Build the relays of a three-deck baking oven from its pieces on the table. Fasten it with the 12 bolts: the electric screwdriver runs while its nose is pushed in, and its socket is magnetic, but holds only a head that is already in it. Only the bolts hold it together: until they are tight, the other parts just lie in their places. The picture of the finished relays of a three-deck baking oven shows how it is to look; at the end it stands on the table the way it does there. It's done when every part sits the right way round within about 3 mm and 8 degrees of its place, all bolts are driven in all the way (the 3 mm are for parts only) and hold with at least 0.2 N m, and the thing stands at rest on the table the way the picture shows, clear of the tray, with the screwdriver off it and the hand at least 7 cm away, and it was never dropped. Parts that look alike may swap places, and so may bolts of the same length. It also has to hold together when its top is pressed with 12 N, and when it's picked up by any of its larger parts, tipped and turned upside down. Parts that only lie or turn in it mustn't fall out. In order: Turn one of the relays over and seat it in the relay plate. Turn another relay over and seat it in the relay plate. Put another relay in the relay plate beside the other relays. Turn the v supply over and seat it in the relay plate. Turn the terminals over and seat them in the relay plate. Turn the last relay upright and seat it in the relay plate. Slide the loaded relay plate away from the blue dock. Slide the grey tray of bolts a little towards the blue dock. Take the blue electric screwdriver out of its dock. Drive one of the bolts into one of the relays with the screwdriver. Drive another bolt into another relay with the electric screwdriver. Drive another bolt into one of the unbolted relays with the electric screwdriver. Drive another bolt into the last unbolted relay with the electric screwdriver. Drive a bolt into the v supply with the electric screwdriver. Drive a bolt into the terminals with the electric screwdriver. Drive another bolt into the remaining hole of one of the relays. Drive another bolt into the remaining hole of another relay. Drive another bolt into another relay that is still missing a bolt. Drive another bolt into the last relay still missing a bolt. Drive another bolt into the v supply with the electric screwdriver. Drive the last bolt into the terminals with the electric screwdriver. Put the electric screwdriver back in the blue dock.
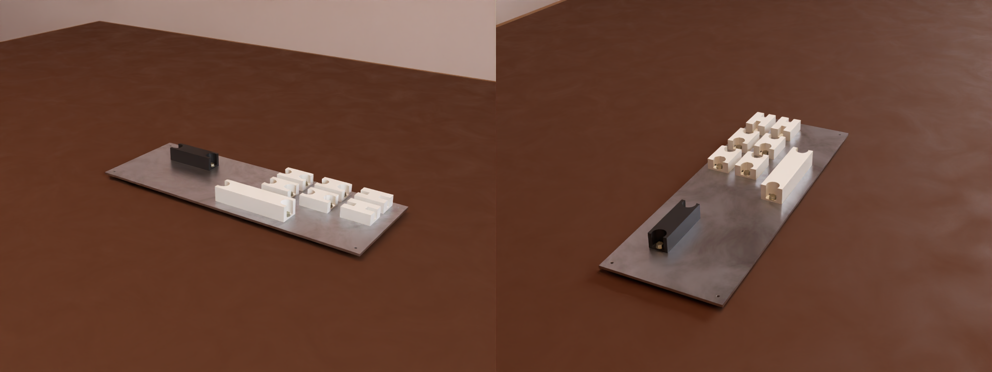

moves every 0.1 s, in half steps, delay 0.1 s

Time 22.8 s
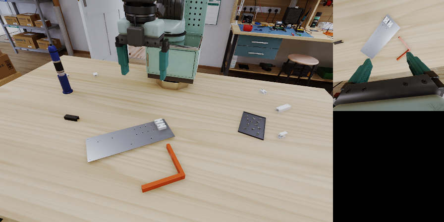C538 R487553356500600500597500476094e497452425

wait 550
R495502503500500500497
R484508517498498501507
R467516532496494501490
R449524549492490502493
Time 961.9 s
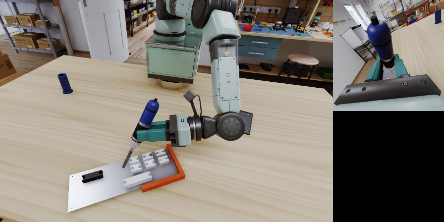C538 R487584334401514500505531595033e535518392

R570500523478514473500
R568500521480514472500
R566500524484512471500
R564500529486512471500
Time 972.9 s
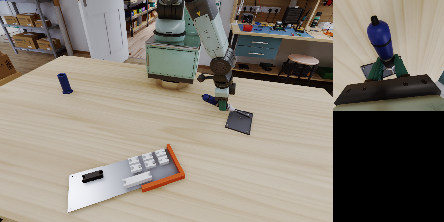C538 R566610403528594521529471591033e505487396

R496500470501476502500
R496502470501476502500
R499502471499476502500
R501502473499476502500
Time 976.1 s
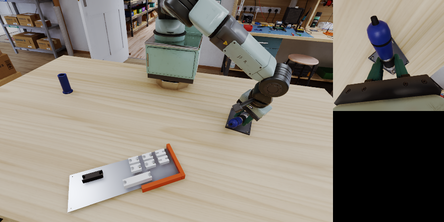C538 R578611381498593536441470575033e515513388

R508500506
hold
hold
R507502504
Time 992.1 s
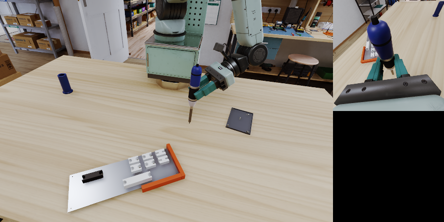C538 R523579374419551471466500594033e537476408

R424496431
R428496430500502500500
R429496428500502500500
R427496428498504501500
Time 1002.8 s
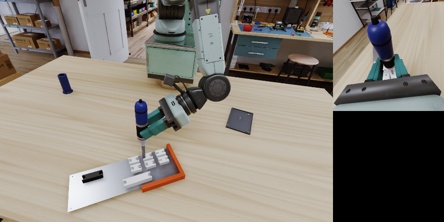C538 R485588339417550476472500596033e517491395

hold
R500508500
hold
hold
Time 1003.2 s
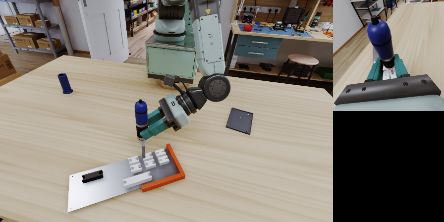C538 R485588339417550476472500596033e517491395

hold
hold
hold
hold
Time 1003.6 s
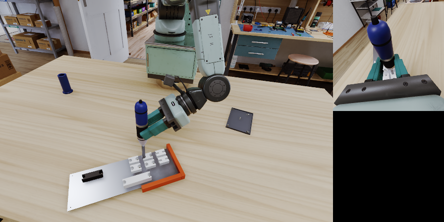C538 R485588339417550476472500596033e517491395

hold
hold
hold
hold
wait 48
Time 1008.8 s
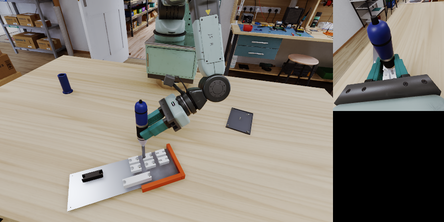C538 R485588339417550476472500596033e517491395

hold
hold
hold
hold
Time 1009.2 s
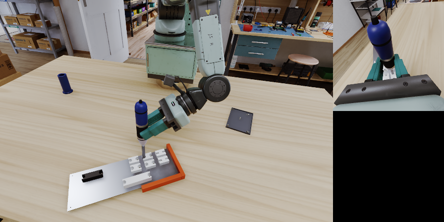C538 R485588339417550476472500596033e517491395

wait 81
R498504499501500498500
R493498498502500493500
R487496497503500487500
R477500492506500478500
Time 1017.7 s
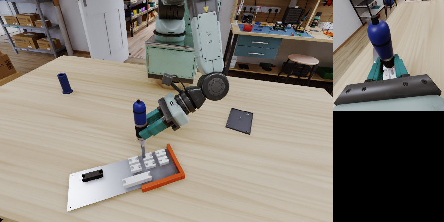C538 R484587338418552477472500596033e516490395

R468504488511500470500
R465506485512500468500
R463508485512498468500
R465510486512498468500
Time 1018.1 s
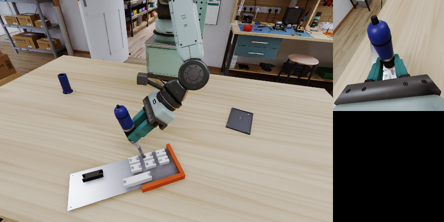C538 R477588336433572482472497596033e503485397

R468510488511500470500
R472504489507500480500
R477492490505500486500
R478472489502500491500
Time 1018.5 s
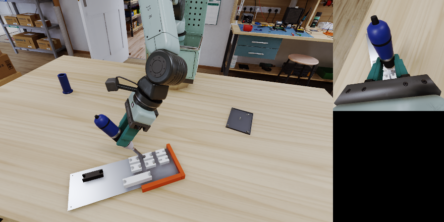C538 R471590333449585488471496596033e489485399

R496462493
R544476503502498501500e518486504
R589492514503494505500
R603498520504492507500
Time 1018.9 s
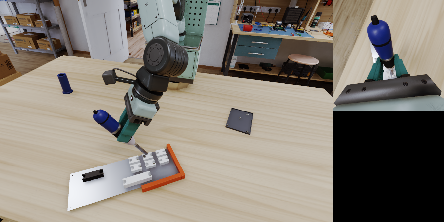C538 R476585333451586489470495595033e487483400

R608498523503492505500
R602498526502494506500
R603496530502494508500
R599496531502492508500e556498500
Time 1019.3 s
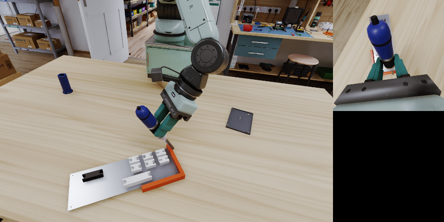C538 R499585338447584487465492593033e501481399

R599496538502492508500
R598496542500492508500
R597494546498490509500
R592494550498490509500
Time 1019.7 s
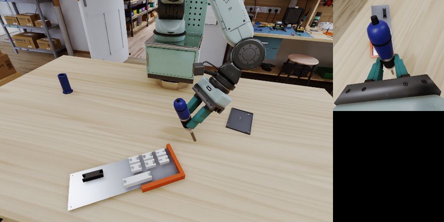C538 R520584347443581484459489591033e514480400

R589494555499490511500
R588494559497490511500
R585494562494488510500
R580496566494488510500
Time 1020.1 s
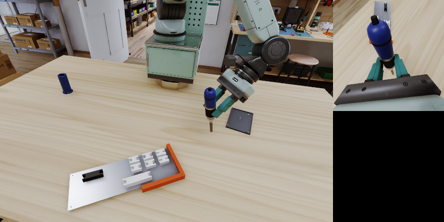C538 R540583359439576478453488587033e529479403

R579496570492488510500e562504523
R573496574490486511500
R568496577490484511500
R564494578489484511500
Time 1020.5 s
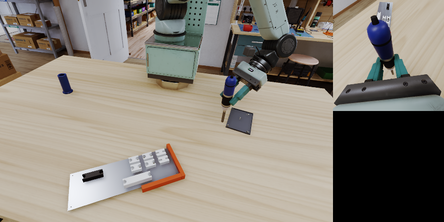C538 R556583375436569466445489583033e543479409

R563496582486484510500
R560496585486482508500
R554496587484482509500
R549496588481480507500
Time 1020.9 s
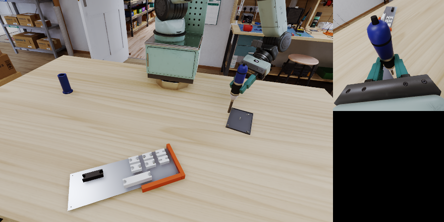C538 R570582394437560451435494576033e558479419

R541500582483480507500e559518549
R530512565486484504500
R520520542490490503500
R510512520
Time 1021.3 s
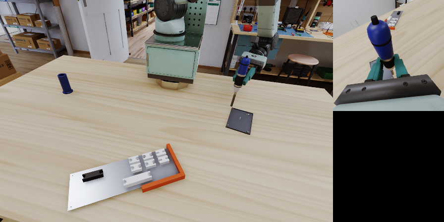C538 R578584410443551436425500567033e571483429

hold
hold
hold
hold
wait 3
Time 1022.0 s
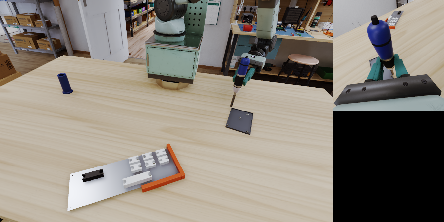C538 R578585411443550435425500566033e573485431

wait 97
R500500500
R500508500
R502518499
R504518499
R505512497
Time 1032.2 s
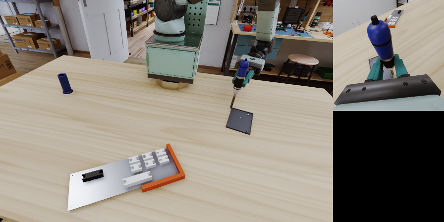C538 R578587411443550435425500566033e574487431

R505504497
R507502496
R509502494
R509502494
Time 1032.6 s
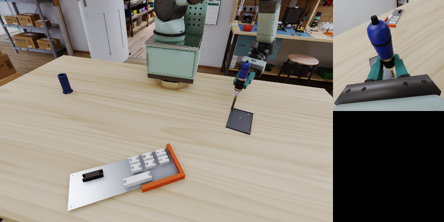C538 R580588410443550435425500566033e575489431

R509500495
R510502497
hold
R502498499
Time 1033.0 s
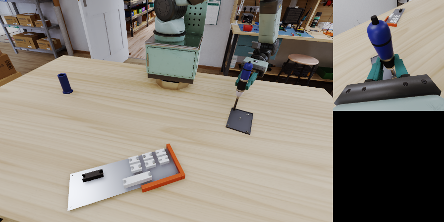C538 R582589409443550435425500566033e576489431

hold
hold
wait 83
R501484502
R501464502
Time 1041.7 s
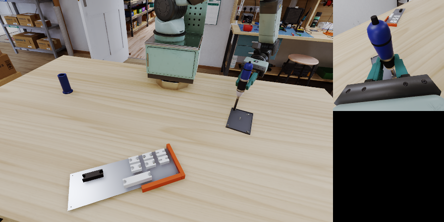C538 R582589409443550435425500566033e576489431

R498462492505494497500
R491476482514484490500
R489488476519478485500
R488496472521476484500
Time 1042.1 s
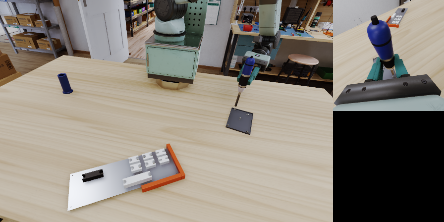C538 R581583408447554435423500563033e570481430

R492502471523476486500
R494504471525476487500
R496506468525476487500
R500508469525476487500
